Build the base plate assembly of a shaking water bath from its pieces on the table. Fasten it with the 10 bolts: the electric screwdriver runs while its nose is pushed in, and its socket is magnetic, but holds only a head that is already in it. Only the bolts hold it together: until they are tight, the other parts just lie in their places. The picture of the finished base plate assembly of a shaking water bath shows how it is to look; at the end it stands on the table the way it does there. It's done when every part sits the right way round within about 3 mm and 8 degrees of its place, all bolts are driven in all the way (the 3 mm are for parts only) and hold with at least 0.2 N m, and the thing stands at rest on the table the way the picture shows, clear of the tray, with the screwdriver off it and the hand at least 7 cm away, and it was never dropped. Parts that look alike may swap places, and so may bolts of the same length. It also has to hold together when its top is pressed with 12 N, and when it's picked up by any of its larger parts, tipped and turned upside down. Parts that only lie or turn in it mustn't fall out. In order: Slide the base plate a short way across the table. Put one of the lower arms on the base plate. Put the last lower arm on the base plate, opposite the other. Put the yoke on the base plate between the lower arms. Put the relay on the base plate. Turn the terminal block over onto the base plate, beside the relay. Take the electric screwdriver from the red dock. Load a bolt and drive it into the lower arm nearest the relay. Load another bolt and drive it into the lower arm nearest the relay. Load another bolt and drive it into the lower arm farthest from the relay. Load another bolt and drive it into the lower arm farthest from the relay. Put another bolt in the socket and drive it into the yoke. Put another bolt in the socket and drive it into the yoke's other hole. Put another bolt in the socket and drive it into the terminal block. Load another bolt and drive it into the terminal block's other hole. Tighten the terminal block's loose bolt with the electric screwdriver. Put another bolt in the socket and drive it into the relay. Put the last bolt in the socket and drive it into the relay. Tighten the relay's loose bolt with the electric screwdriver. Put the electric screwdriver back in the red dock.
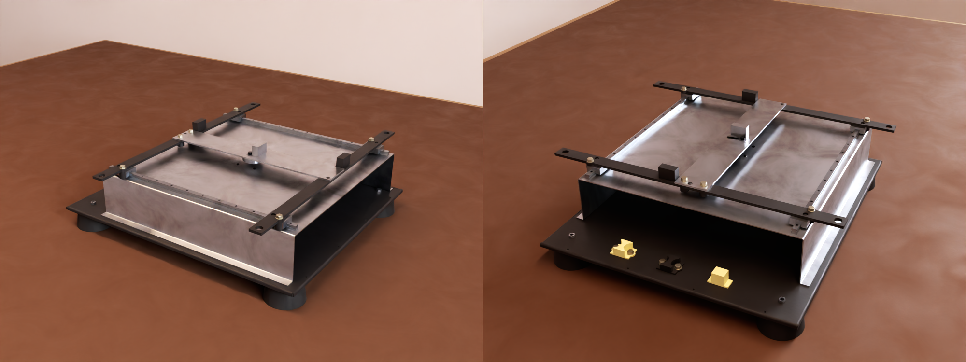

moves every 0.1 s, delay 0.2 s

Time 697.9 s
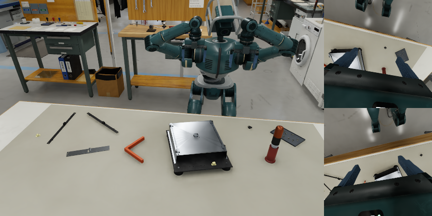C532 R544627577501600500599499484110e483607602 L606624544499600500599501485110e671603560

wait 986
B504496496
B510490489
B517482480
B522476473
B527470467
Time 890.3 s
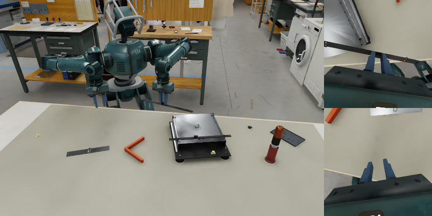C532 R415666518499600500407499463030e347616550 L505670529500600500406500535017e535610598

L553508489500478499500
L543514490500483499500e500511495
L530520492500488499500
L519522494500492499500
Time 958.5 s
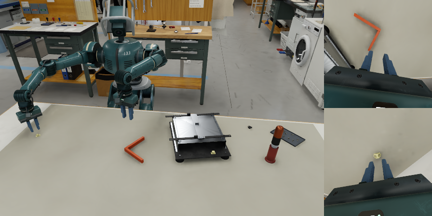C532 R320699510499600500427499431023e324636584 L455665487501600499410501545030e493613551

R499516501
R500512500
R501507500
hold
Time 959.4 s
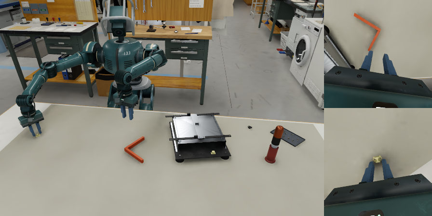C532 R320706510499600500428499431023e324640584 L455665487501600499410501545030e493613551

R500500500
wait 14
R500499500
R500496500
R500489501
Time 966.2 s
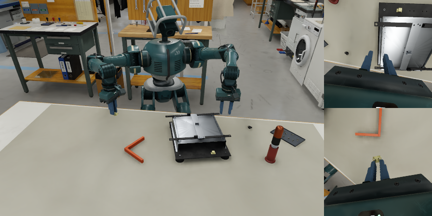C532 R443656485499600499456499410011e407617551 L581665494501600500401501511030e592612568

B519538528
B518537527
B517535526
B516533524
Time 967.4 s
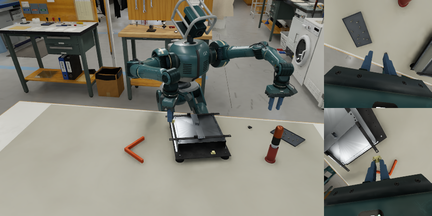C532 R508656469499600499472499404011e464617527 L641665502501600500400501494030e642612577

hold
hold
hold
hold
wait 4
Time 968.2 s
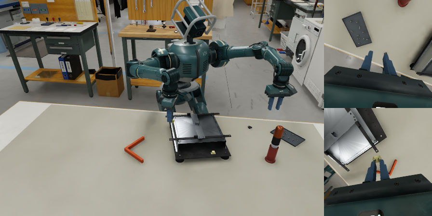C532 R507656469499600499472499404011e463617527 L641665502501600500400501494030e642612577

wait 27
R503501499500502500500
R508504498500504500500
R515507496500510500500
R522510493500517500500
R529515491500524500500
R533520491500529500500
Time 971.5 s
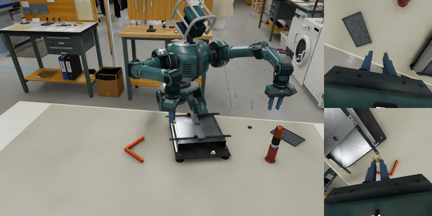C532 R510658468499600499465499406011e466618526 L641665502501600500400501494030e642612577

R532523491499532500500
R528524493499533500500
R523528494499534500500
R519533496500534500500
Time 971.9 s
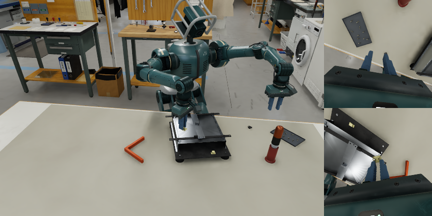C532 R524666463499600500428499431011e480621522 L641665502501600500400501494030e642612577

R515537497500532500500
R511540498500529500500
R507538498499523500500
R504533498499516500500
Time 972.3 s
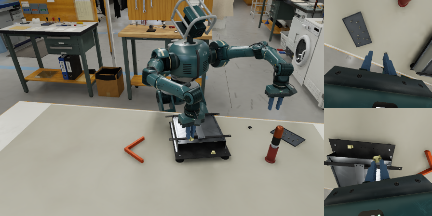C532 R532680462498600500404499471011e485628520 L641665502501600500400501494030e642612577

R502524500500509499500
R501515501500504499500
R500506500
R500502500
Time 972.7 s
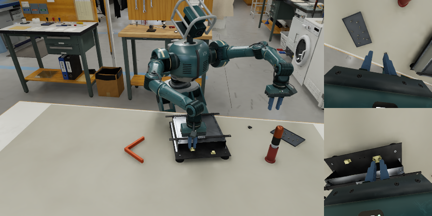C532 R534693461499600500400499492011e486633519 L641665502501600500400501494030e642612577

hold
hold
hold
hold
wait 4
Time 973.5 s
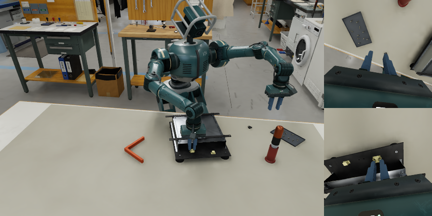C532 R534694461499600500400499492011e486633519 L641665502501600500400501494030e642612577

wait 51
R500502500
R500505500500500501500
R500510500500499501500
R501512500500498501500
R500511500
R500507500
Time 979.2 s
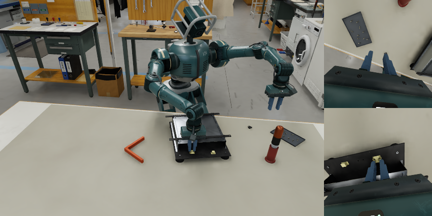C532 R534697461498600500400498491011e486635519 L641665502501600500400501494030e642612577

R500504500
R500502500
hold
hold
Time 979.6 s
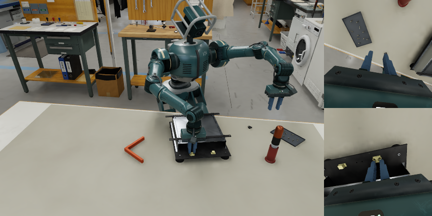C532 R534699461498600500400498490011e487636519 L641665502501600500400501494030e642612577

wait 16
R500500500500500500514
R500500500500500500508
hold
hold
hold
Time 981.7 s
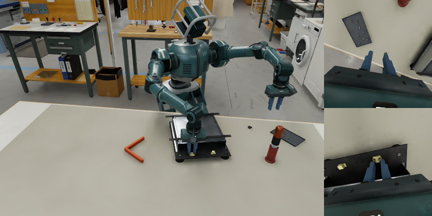C532 R534699461498600500400498490019e487636519 L641665502501600500400501494030e642612577

R500498500
R500495500
R500489500
R500482501
R501479500
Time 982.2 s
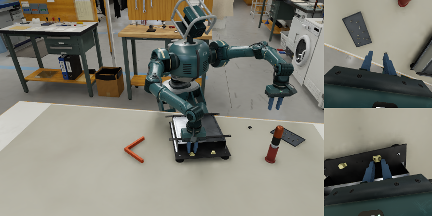C532 R534697461498600500400498490019e486635519 L641665502501600500400501494030e642612577

R501481500
R501488500
R501494500
hold
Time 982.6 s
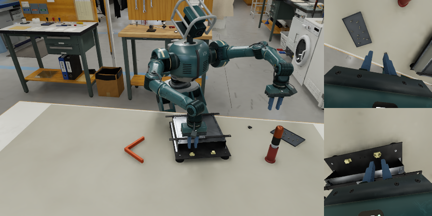C532 R534690461498600500400498490019e486631519 L641665502501600500400501494030e642612577

hold
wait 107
L499499501
L497498502500502500500
L493499505500506500500
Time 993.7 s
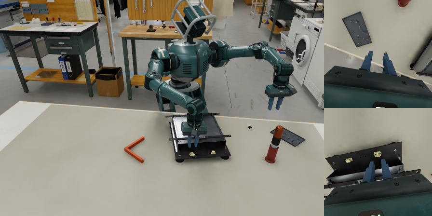C532 R534690461498600500400498490019e487631519 L641665502501600500400501494030e642612577

L486504510500512500500
L479513515500518500500
L474524518500525501500
L473533518500530501500
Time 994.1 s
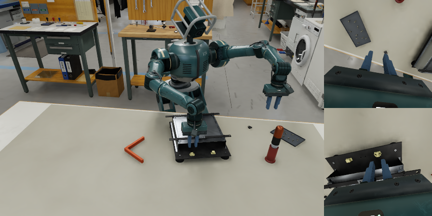C532 R534690461498600500400498490019e487631519 L637666505502600500400502506030e645610580

L476539517500533500500
L479543515500532500500
L482544511500529501500
L485542508500524501500
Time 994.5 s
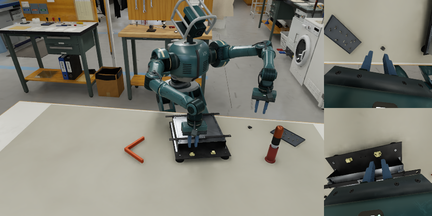C532 R534690461498600500400498490019e487631519 L627680512502600499412502547030e650615583

L489535505500516500500
L494525504500509500500e499508496
L498515502500504500500
L500508501
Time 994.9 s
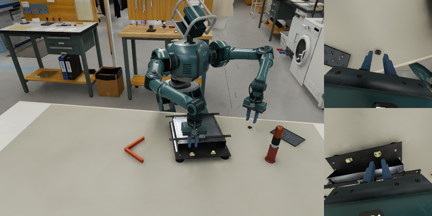C532 R534690461498600500400498490019e487631519 L621696515501600499430501571030e651621581

hold
hold
hold
hold
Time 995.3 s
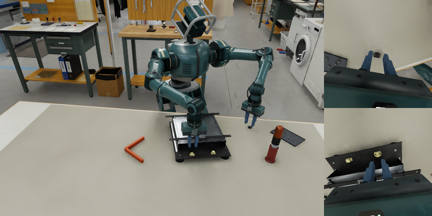C532 R534690461498600500400498490019e487631519 L621699516501600499431501573030e651622581

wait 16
L500504501
L500508501
L500513501
L500516500
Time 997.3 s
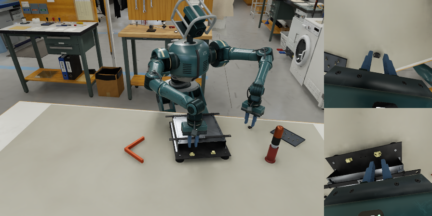C532 R534690461498600500400498490019e487631519 L621700516501600499431501573030e651623581

L500514499
L500509499
L500504500
L500502500
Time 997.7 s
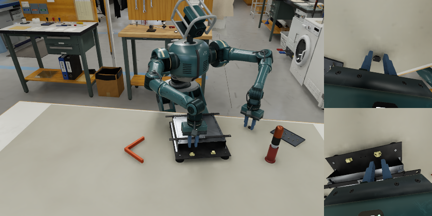C532 R534690461498600500400498490019e487631519 L621706516501600499431501573030e651625580

L500500500
L500500500501501500485
hold
L499500500500500500500
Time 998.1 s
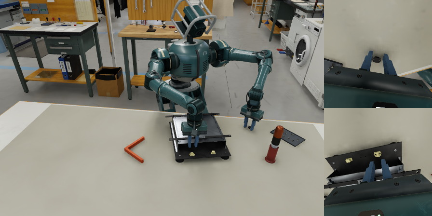C532 R534690461498600500400498490019e487631519 L621706516501600500432501573029e651626580

L500500500
hold
hold
hold
hold
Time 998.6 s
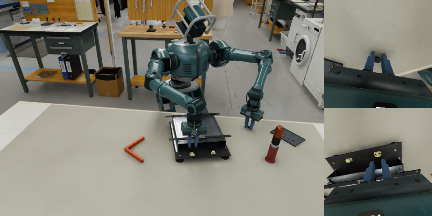C532 R534690461498600500400498490019e487631519 L621706516501600500432501573020e651626580

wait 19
L500497500
L500494499499498501500
L499489499496495504500
L498485498493491507500
R500497500 L498482498489486511500
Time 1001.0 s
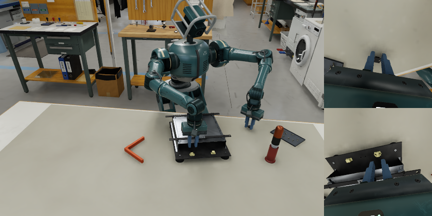C532 R534690461498600500400498490019e487631519 L621704516499600497429501571020e652625581

R501493501501499499504 L497482497487482515500
R505486504503498497500 L496484497486480518500
R510480508506496495500 L496485497486479520500
R519475515509492492500 L496486497487480522500
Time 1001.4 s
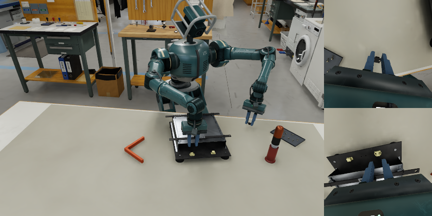C532 R535688462499600501401499489023e487630519 L620697515485597481417498555020e659624589

R530472523513489488500 L496486497488481523500e518509530
R539475530515487485500 L495487497489482524500
R543482535516487482500 L495487498490482526500
R544488536516486480500 L494486498491484527500
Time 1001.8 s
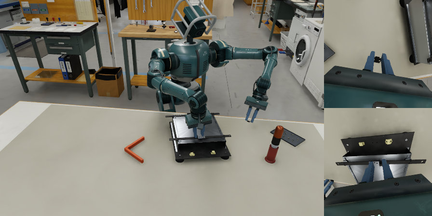C532 R546676471514597519405518477023e492629519 L618691513463581454408474529020e669628604

R541491534516486478500 L494486498492485527500
R540492533516487477500e512514500 L493486499493487528500
R540491533515488476500 L494485501493488529500
R542490534514488475500 L495484502494490530500
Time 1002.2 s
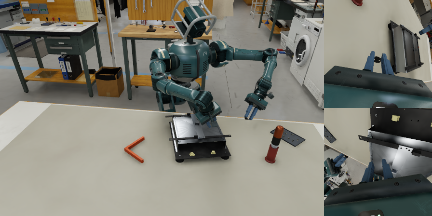C532 R564671485535582545421552467023e497634519 L615685513448557437420442514020e673636615

R543492534513489474500 L495486502494491531500
R542491534512491474500 L495485502495493531500
R541490534511493476500 L495485503495495530500
R538490533510495478500 L495484504495497531500
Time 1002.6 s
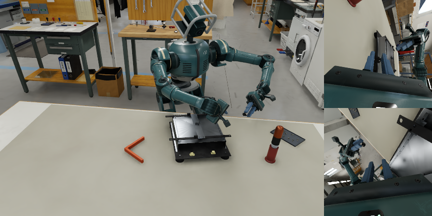C532 R581668499552556565451582469023e503642520 L613678513439526425450414510020e674652624

R535493532508496481500 L494483504495499532500
R529497528506497485500 L494483505495500531500
R523500522504498490500 L493483506495501528500
R515501515502499494500 L494485505496502523500
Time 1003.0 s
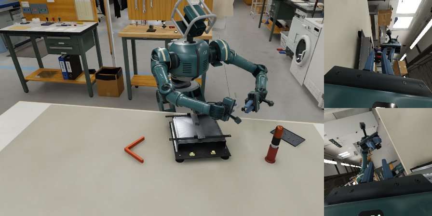C532 R594665511559534573475594476023e506649521 L611672515436498423486402514020e669668629

R508501510 L495489504497502516500
R504501505 L497494503498501509500e495512500
Re499500498
hold
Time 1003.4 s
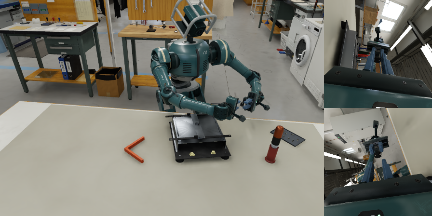C532 R600665517561528574483596478023e508654523 L610667517439475425516403519020e661682631

hold
hold
L500500500
hold
hold
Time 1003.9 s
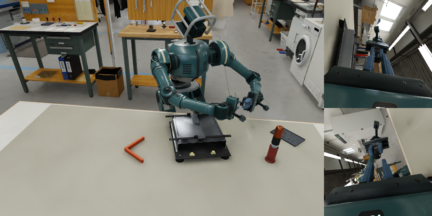C532 R600665517561528574482596478023e508654522 L609667517439475425516403519020e662683631

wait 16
R502500502
R504501505500500499500
R506502509500499499500
R507503511
R507503510
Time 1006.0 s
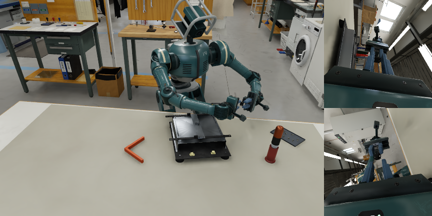C532 R601665518561527575483596478023e508655523 L609667517439475425516403519020e662682631

R505502506
R502501503
hold
hold
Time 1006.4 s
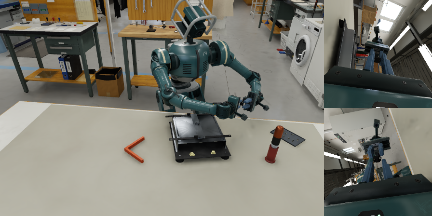C532 R604666521560527575483596478023e509656523 L609667517439475425516403519020e662682631

R500500499500500500485
hold
hold
hold
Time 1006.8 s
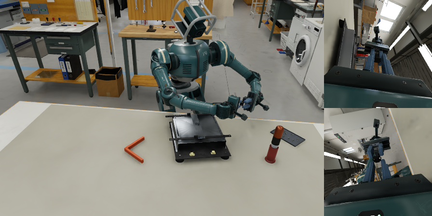C532 R604666521560527575483596478012e509656523 L609667517439475425516403519020e662682631

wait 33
L500500500500500500515
L500500500500500500513
hold
hold
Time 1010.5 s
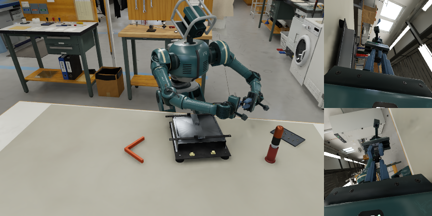C532 R604666521560527575483596478011e509656523 L609667517439475425516403519027e662682631

hold
L501501501
L503501502
L507502507
L510504512
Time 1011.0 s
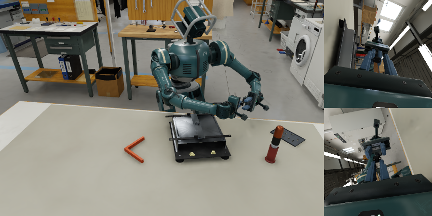C532 R604666521560527575483596478011e509656523 L610667518439475425516403519033e662682632

R498499498499500501500 L515505518500498500500
R494499495499500502500 L521506522500495501500
R487498488498501506500 L528505525500489501500
R479498479496502510500 L533505525499483500500
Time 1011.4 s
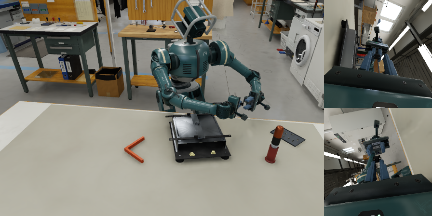C532 R603666521560528575483596478011e508655523 L615669523440475424516403519033e663681641

R471499470494504515500 L536502523499478500500
R466502464492505519500 L538500521499476500500
R464502461491506523500 L536498518500477500500
R462501460490508525500 L531497515500481500500
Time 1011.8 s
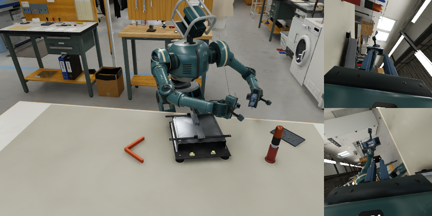C532 R594666511557542570466590473011e504647520 L629670533461474411511403523033e656685659

R462501460488510526500 L522497510500487500500
R461502460487511526500 L513499506500493500500
R462502460486512525500 L507500503500497501500
R462504459485513525500
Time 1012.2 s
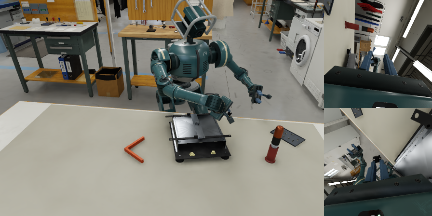C532 R580666497547567558438572468011e502638520 L639669539482475405505403525033e649689666

R462507458484514524500
R462511458484514522500
R463518460484514520500
R467526465484514518500
